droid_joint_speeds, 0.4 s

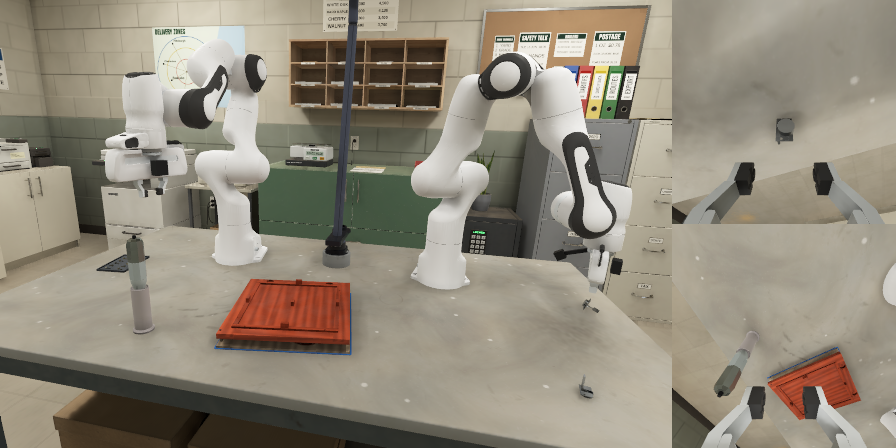R joints 4 -30 -9 152 -5 58 -72, 431 -399 309, 0 0 -100, -94 34 0, 32. L joints -35 14 -37 152 26 19 -27, 157 764 79, 0 0 -100, -93 38 0, 51. Camera 1290 263 494, -95 -20 -25, -21 98 3

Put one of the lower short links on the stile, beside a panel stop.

[0.00, 0.00, 0.00, 0.00, 0.00, 0.00, 0.00, 0.60, -0.13, 0.12, 0.18, -0.04, 0.20, -0.06, -0.15, 0.57]
